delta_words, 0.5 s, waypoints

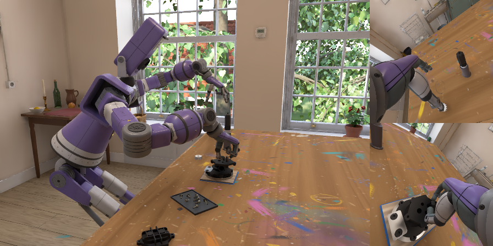R 170 420 1141, 3 100 1, 94 -3 34, 11, tips 18 29 107, 18 65 107, 7 44 66, -10 43 58. L 179 252 1657, 0 100 0, -96 0 26, 96, tips 15 11 123, 24 -102 125, 6 -104 125, -10 -40 65. Base. Camera 1256, 0 22 97, 100 1 0

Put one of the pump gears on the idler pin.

R up 16 near 2 open 3t500498500i500503500m500500508r500497508 L left 1t500500500i500498500m500500500r500499500 B500500500
